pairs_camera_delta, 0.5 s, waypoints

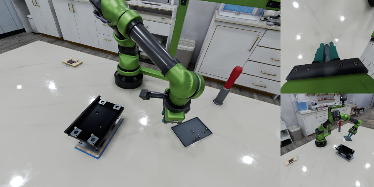R 94 83 493, -4 47 88, 3 -88 47, 18. Camera 500, 6 -74 -67

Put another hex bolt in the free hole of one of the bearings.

position x=+57 y=+12 z=+12 rotation rx=-7.7 ry=-22.8 rz=-24.8
